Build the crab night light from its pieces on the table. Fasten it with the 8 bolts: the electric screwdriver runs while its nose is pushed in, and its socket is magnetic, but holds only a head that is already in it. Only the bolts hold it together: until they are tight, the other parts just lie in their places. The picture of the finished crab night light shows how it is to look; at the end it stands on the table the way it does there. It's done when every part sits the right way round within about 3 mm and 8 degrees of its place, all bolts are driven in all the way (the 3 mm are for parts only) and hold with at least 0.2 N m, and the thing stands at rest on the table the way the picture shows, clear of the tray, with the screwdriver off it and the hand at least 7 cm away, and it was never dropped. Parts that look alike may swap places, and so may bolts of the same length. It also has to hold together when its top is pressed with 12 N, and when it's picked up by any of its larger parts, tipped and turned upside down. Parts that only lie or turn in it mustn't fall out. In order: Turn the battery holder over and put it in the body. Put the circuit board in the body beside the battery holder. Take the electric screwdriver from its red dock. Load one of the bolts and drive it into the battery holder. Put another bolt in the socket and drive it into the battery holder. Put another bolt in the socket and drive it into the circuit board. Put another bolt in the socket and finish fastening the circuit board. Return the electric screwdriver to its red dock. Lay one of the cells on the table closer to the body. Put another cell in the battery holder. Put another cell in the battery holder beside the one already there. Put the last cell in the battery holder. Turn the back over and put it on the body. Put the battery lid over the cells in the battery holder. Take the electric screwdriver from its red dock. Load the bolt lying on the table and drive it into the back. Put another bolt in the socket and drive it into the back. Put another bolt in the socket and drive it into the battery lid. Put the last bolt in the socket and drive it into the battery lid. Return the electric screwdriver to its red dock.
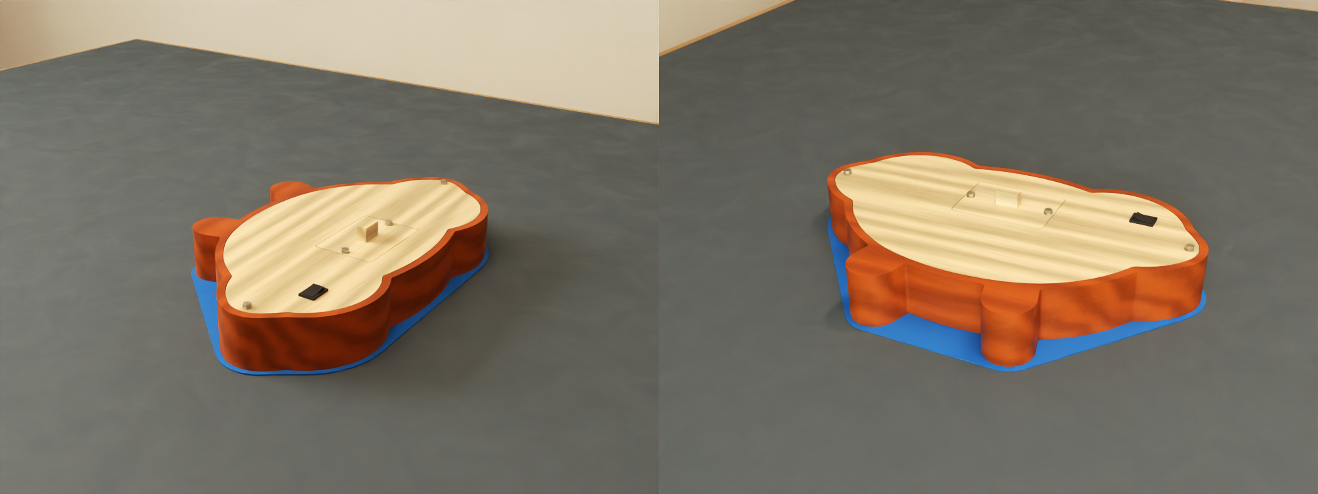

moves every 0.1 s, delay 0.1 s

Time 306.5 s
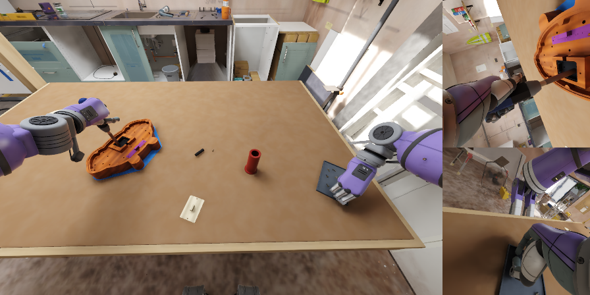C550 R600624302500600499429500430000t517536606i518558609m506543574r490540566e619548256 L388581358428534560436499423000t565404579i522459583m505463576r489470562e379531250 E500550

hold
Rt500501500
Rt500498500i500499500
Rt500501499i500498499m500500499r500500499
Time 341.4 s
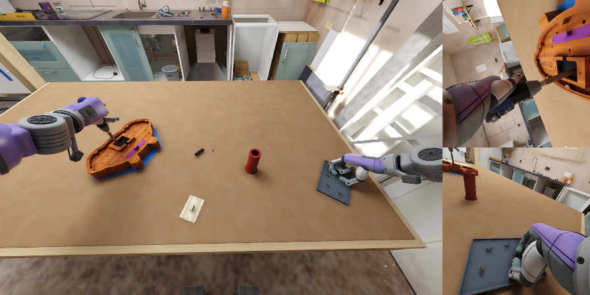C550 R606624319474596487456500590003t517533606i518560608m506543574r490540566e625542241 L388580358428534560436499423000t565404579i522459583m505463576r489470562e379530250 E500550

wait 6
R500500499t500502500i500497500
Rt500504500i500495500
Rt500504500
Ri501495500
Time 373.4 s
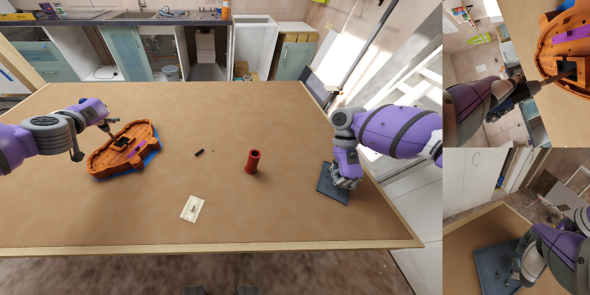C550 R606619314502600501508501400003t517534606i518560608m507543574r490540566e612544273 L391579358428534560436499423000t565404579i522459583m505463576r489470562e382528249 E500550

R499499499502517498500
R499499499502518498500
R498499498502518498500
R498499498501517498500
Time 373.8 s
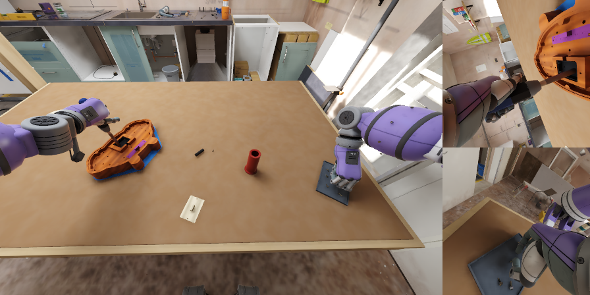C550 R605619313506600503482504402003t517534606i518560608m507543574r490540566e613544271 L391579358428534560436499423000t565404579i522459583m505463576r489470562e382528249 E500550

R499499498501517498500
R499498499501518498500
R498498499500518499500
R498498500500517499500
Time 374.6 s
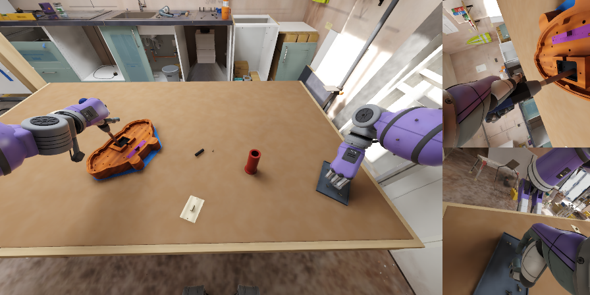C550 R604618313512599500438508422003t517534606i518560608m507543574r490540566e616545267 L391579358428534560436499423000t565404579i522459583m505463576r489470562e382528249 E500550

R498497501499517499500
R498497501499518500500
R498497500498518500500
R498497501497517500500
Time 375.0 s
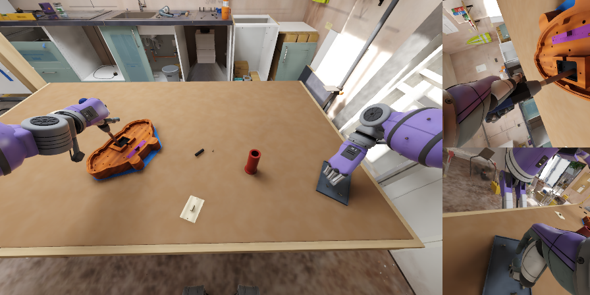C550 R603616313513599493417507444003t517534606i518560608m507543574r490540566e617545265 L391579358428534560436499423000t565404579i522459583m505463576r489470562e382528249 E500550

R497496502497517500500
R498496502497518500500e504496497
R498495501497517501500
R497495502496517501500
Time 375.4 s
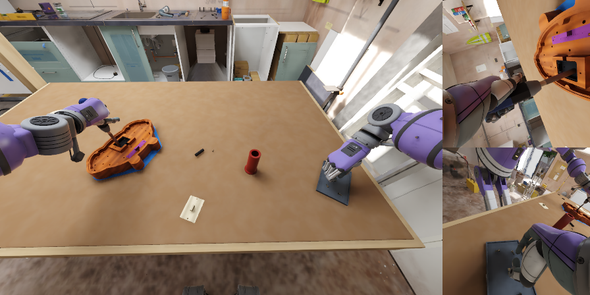C550 R598617314510598486405505468003t517534606i518560608m507543574r490540566e615546264 L388581358428534560436499423000t565404579i522459583m505463576r489470562e379530250 E500550

R497495503496517501500
R498495503496517502500
R498494503496517502500
R498495503496517502500
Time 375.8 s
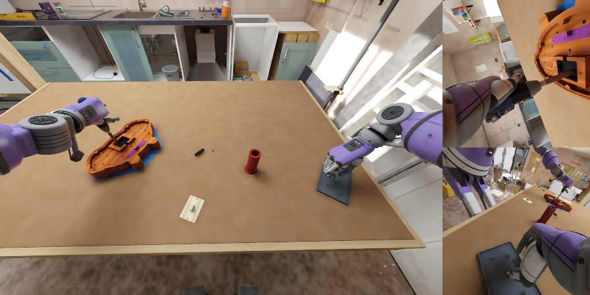C550 R597614315504597478400502493003t517534606i518560608m507543574r490540566e617545262 L388581358428534560436499423000t565404579i522459583m505463576r489470562e379530250 E500550

R497497503496515502500
R498499502496513501500
R497506502498509500500
R497513500499504500500
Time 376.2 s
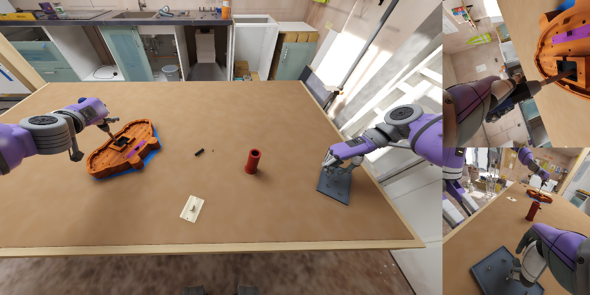C550 R596612316496596472401500516003t517534606i518560608m507543574r490540566e617545260 L388581358428534560436499423000t565404579i522459583m505463576r489470562e379530250 E500550

R497516499
R498514499
R499508500
hold
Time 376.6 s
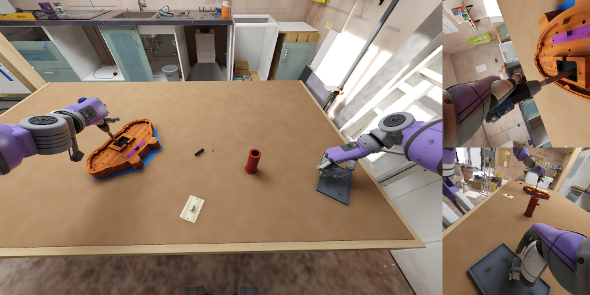C550 R594618316495595471402501520003t517534606i518560608m507543574r490540566e617547260 L388581358428534560436499423000t565404579i522459583m505463576r489470562e379530250 E500550

hold
hold
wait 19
R499502497500503500500
R498505492500508500500
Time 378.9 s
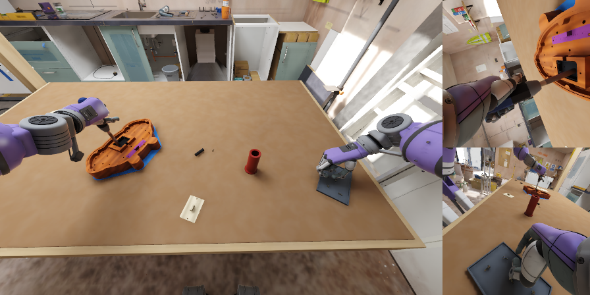C550 R594619316495596471402501519003t517534606i518560608m507543574r490540566e616548261 L388581358428534560436499423000t565404579i522459583m505463576r489470562e379530250 E500550

R498508490501510500500
R499509491501509500500
R500509494500506501500
R500509497
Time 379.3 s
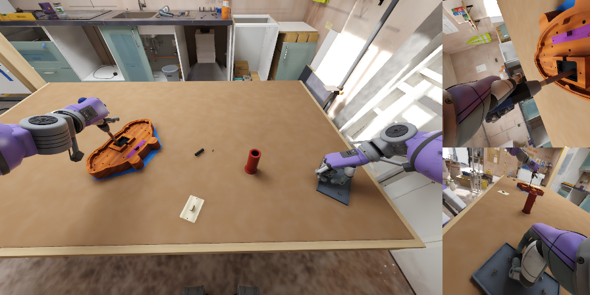C550 R593622312491596472405501531003t517534606i518560608m507543574r490540566e619547255 L388581358428534560436499423000t565404579i522459583m505463576r489470562e379530250 E500550

R500507499500501500500e499499502
R500503500
hold
hold
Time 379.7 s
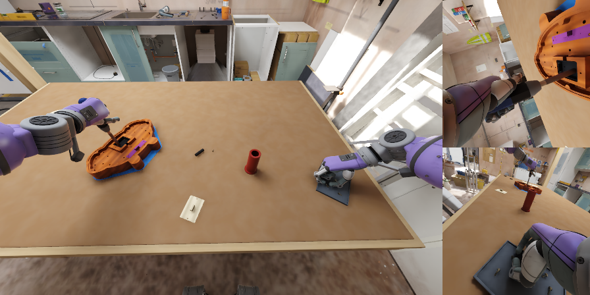C550 R593625312490596473406500534003t517534606i518560607m507543574r490540566e620547254 L388581358428534560436499423000t565404579i522459583m505463576r489470562e379530250 E500550

hold
hold
Ri499501501
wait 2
R501501500i499502501
R501500500t500504500i500497501
Rt500505500i500496501
Ri500495500
Ri501495500
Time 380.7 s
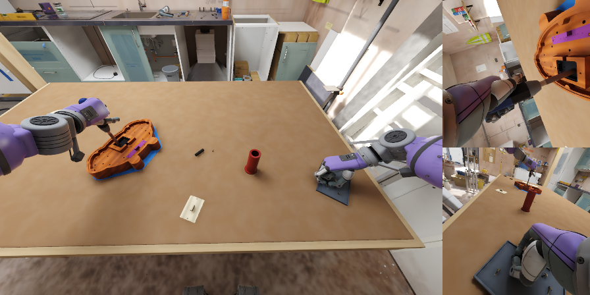C550 R593624312490596473406500534000t517537606i518557608m507543574r490540566e620547254 L388581358428534560436499423000t565404579i522459583m505463576r489470562e379530250 E500550

R500501499t500501500i501494499
Rt500501500
Rt500503500
Rt500504500
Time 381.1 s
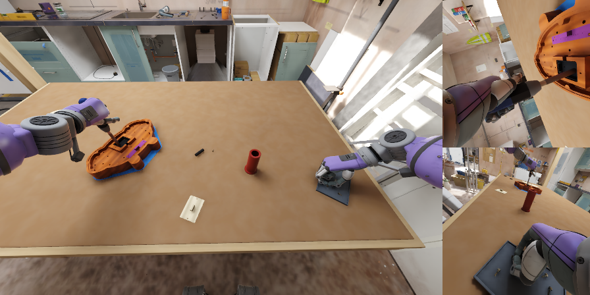C550 R593625312490596473406500534000t517539607i519552608m507543574r490540566e620547254 L388581358428534560436499423000t565404579i522459583m505463576r489470562e379530250 E500550

Rt500500499
Rt500502498i500497499m500500499r500500499
Rm500500497r500500497
hold
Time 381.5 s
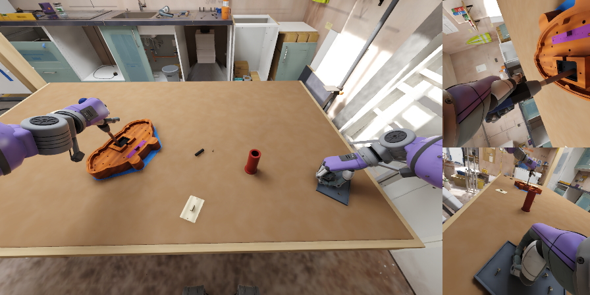C550 R593625312490596472406500534000t517539606i519551607m507543573r490540565e620547254 L388581358428534560436499423000t565404579i522459583m505463576r489470562e379530250 E500550

Rt501503499m500500497r500500497
Rm500500497r500500497
hold
Rm500500498r500501498
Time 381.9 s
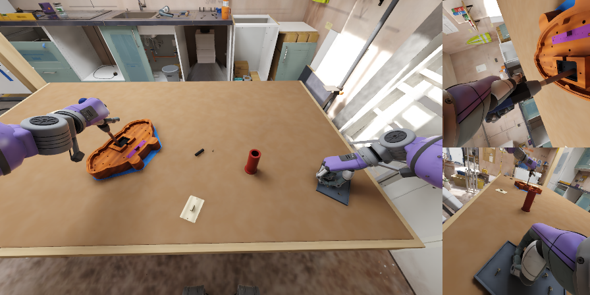C550 R593625312490596472406500534000t517539606i519551607m507543570r490541562e620547254 L388581358428534560436499423000t565404579i522459583m505463576r489470562e379530250 E500550

hold
hold
hold
hold
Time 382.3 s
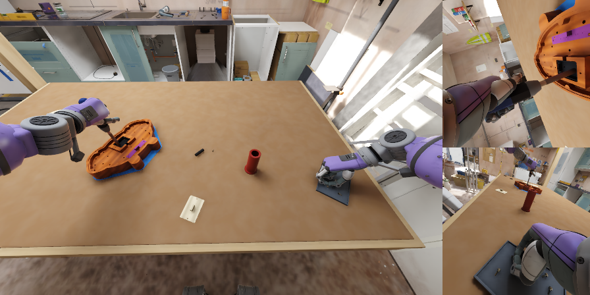C550 R593625312490596472406500534000t517539606i519551607m507544568r490541560e620547254 L388581358428534560436499423000t565404579i522459583m505463576r489470562e379530250 E500550

hold
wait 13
Rt500500499i500501499m500500501r500500502
Rt500497500i499506500m500499503r500499504
Rt500495500i499509500m500498504r500499505
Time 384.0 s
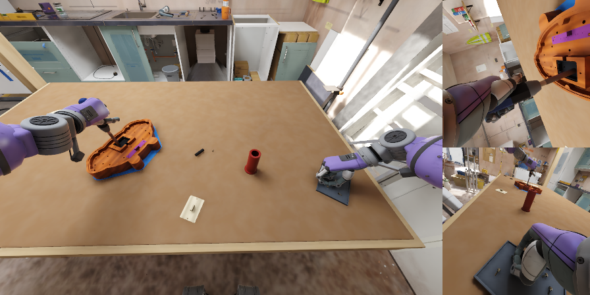C550 R593625312490596472406500534000t517539606i519551607m507543568r490541560e620547254 L388581358428534560436499423000t565404579i522459583m505463576r489470562e379530250 E500550

Ri499509501m499499504r500499504
Rt500497500i499507501
Ri499504501
Rm500501501r500500501
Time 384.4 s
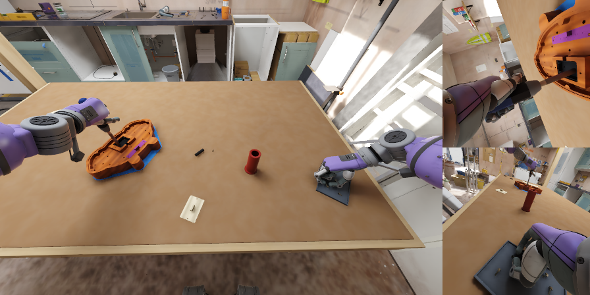C550 R593625312490596472406500534001t517535606i518560607m506542573r490540565e620547254 L388581358428534560436499423000t565404579i522459583m505463576r489470562e379530250 E500550

Rm500501501
Rm500501501
hold
hold
hold
hold
Ri499501501
hold
Ri500500502
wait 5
Ri499500500
hold
hold
hold
hold
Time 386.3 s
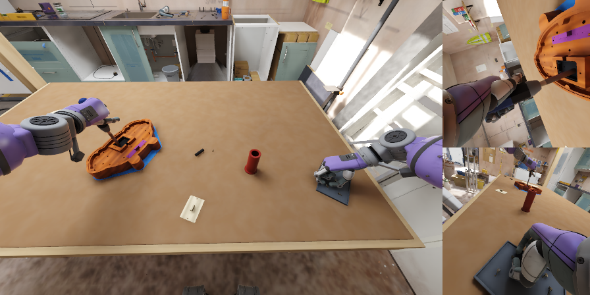C550 R593624312490596473406500534003t517534606i518560608m506543574r490540566e620547254 L388581358428534560436499423000t565404579i522459583m505463576r489470562e379530250 E500550

hold
hold
hold
hold
Ri500500499
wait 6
Ri499500501
hold
hold
hold
Ri500500501
hold
hold
hold
hold
hold
Ri499500500
hold
hold
hold
hold
hold
R500497500
R500493500
R501490503i500500499
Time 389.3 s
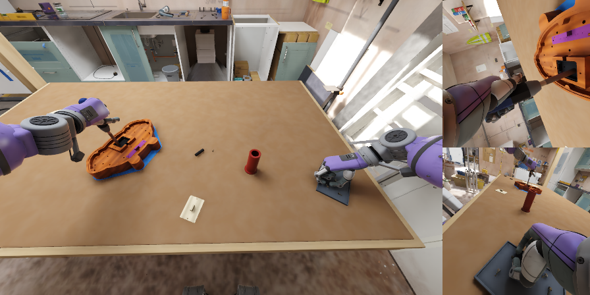C550 R593624312490596472406500534003t517534606i518560608m506543574r490540566e620547254 L388581358428534560436499423000t565404579i522459583m505463576r489470562e379530250 E500550

R502490507
R503492509
R503495508
R503497505
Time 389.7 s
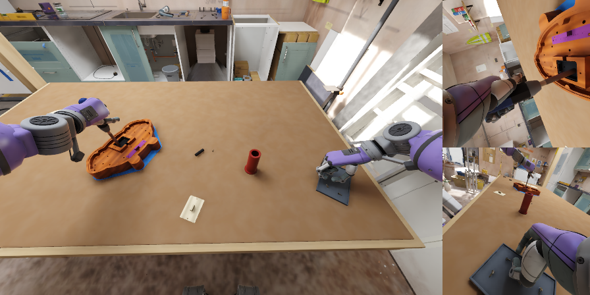C550 R594620314490596472406500534003t517534606i518560607m506543574r490540566e619546255 L388581358428534560436499423000t565404579i522459583m505463576r489470562e379530250 E500550

hold
hold
R500500500
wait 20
R499501499500501500500
R498504494500505500500
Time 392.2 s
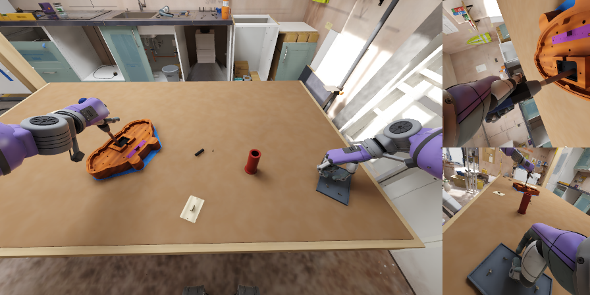C550 R595619315490596472406500534003t517534606i518560607m506543574r490540566e619546256 L388581358428534560436499423000t565404579i522459583m505463576r489470562e379530250 E500550

R497507490500509500500
R498508491500508500500
R498508494500506500500
R499508497
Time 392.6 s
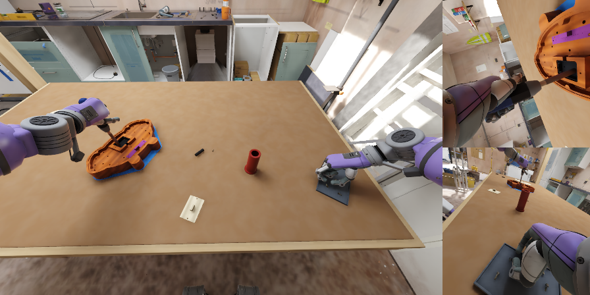C550 R593622312488596474410500544003t517534606i518560607m506543574r490540566e621546252 L388581358428534560436499423000t565404579i522459583m505463576r489470562e379530250 E500550

R500508498
hold
hold
Ri500500501
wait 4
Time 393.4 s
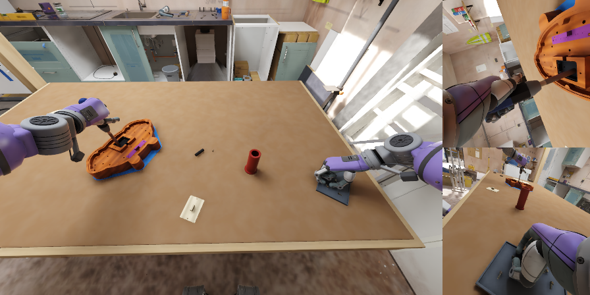C550 R593625312487596474411500545003t517534606i518560608m506543574r490540566e621546251 L388581358428534560436499423000t565404579i522459583m505463576r489470562e379530250 E500550

hold
Rt500504500i500495500
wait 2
Rt500502500i501495500
Ri501495500
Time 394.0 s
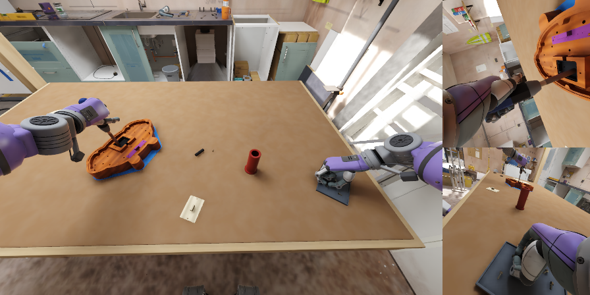C550 R593624312487596474411500545000t517538606i518556608m506543574r490540566e621546251 L388581358428534560436499423000t565404579i522459583m505463576r489470562e379530250 E500550

Rt500501500i501495499
Rt500503500
Rt500504501i500498500
Rt500499500i499500500
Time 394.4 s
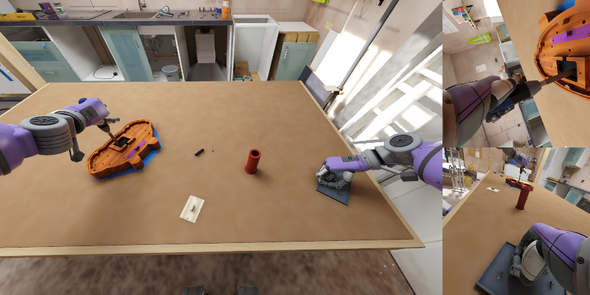C550 R593625311487596474411500545000t517539606i519552608m506543574r490540566e621546251 L388581358428534560436499423000t565404579i522459583m505463576r489470562e379530250 E500550

Rt500501498i500498499m500500499r500500499
Rm500500497r500500497
Rt501503499i501497499m500500497
Rm500500497r500500497
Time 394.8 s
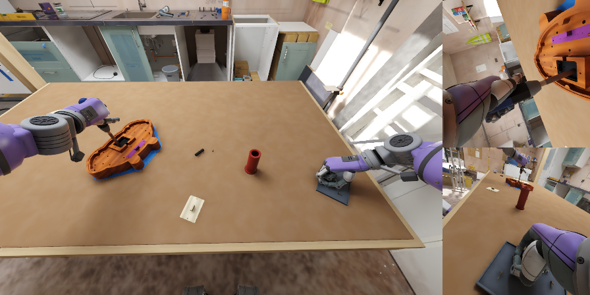C550 R593625311487596474411500545000t517539606i519551607m506543572r490540564e621546251 L388581358428534560436499423000t565404579i522459583m505463576r489470562e379530250 E500550

Rm500500497r500500497
Rt500503499m500500497
Rr500501498
Rm500501498
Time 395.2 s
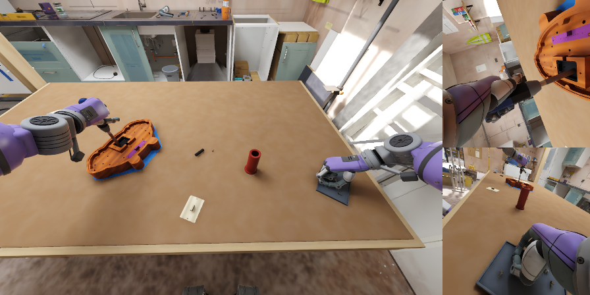C550 R593625311487596474411500545000t517539606i520551607m506543568r490540561e621546251 L388581358428534560436499423000t565404579i522459583m505463576r489470562e379530250 E500550

Rr500501499
hold
hold
hold
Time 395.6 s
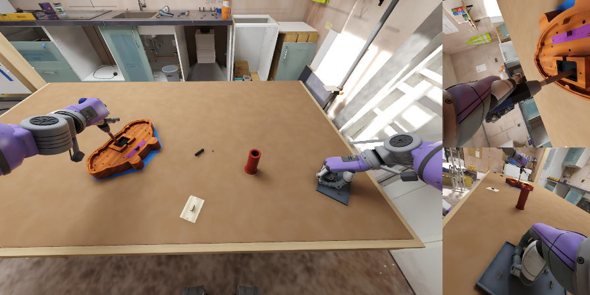C550 R593625311487596474411500545000t517539606i520551607m506544567r490541560e621546251 L388581358428534560436499423000t565404579i522459583m505463576r489470562e379530250 E500550

hold
hold
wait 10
Rt501501499i500499499m500500501
Rt500498499i499504500m500499504r500499503
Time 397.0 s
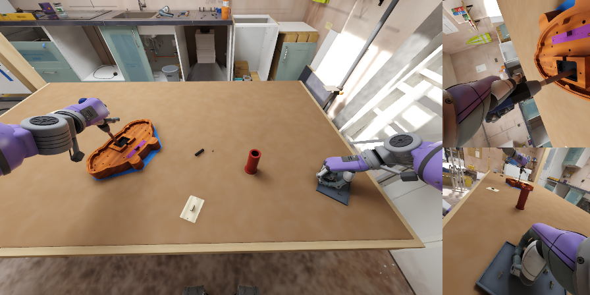C550 R593625311487596474411500545000t517539606i520551607m506544567r490541560e621546251 L388581358428534560436499423000t565404579i522459583m505463576r489470562e379530250 E500550

Rt500495500i499508501m500500506r500499505
Ri499509501m500500502r500499505
Rt500496501i498509501m500500502
Ri498506500m500500502r500500502
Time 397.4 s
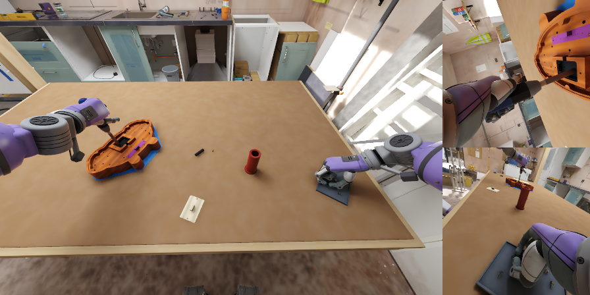C550 R593625311487596474411500545001t517535606i519558608m506544571r490540565e621546251 L388581358428534560436499423000t565404579i522459583m505463576r489470562e379530250 E500550

hold
Ri499503501m500500502
hold
hold
hold
Ri499501502
hold
Ri499500502
hold
hold
hold
hold
Ri499500500
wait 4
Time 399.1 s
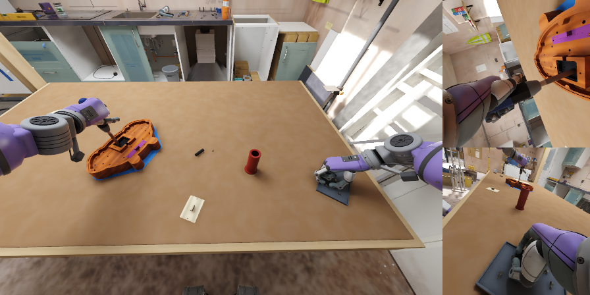C550 R593624312487596474411500545003t517534607i518560608m506544574r490540566e621546251 L388581358428534560436499423000t565404579i522459583m505463576r489470562e379530250 E500550

hold
Ri500499500
hold
hold
hold
hold
hold
hold
hold
hold
Ri500500499
hold
hold
hold
hold
Ri499500501
hold
hold
hold
hold
Ri499501501
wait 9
R500500500
R500496500500501500500
R501492501500502500500
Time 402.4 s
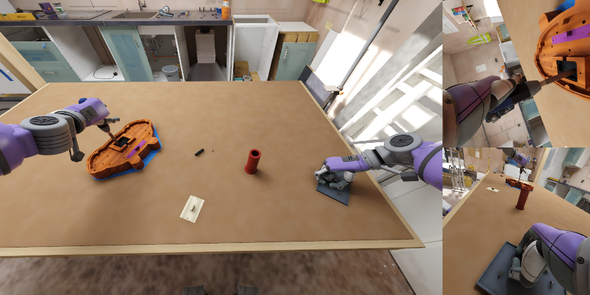C550 R593624311487596474411500545003t517534607i518560608m506544574r490540566e621546251 L388581358428534560436499423000t565404579i522459583m505463576r489470562e379530250 E500550

R504490504500506500500i500500499
R506490507500510500500
R506492507500510500500
R504495506500507500500
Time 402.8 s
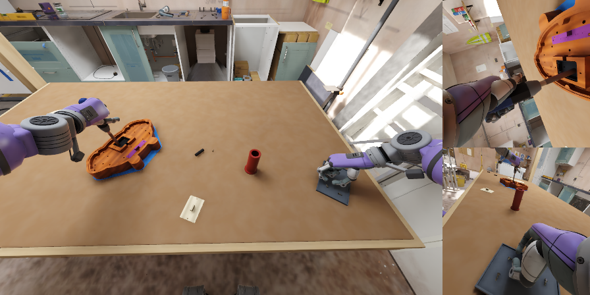C550 R594621313485596474414501551004t517534607i518561608m506544574r490540566e622544249 L388581358428534560436499423000t565404579i522459583m505463576r489470562e379530250 E500550

R502497503500504500500
R501499501
hold
hold
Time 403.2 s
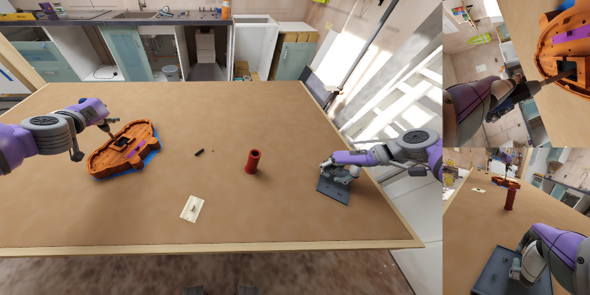C550 R596619315483596476419501559004t517534607i518561608m506544574r490540566e623543248 L388581358428534560436499423000t565404579i522459583m505463576r489470562e379530250 E500550

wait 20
R499501498
R496504494500499500500
R494507492500498500500
R495509493500498500500
